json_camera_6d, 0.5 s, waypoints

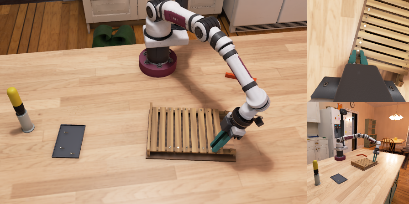R 212 154 1139, -42 66 63, -13 -73 67, 11. Camera 995, 0 -68 -74
{"arm": {"position": [0.212, 0.154, 1.139], "rotation": [-0.899, -0.197, -0.391, -0.133, -0.729, 0.671], "gripper": 0.011}}

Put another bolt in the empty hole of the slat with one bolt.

{"arm": {"position": [0.214, 0.145, 1.129], "rotation": [-0.899, -0.197, -0.391, -0.133, -0.729, 0.671], "gripper": 0.011}}
